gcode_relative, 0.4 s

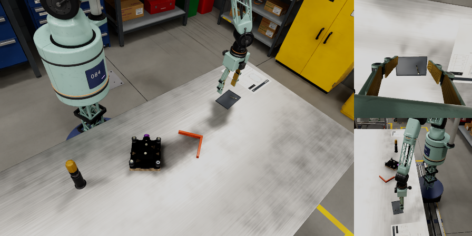R 688 486 77, 1 0 -100, 36 93 1, 110. Base. Camera 876 -629 1011, -26 59 -76, 86 50 9

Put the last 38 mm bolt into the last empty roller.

G91 G1 X0.0 Y0.3 Z-4.1
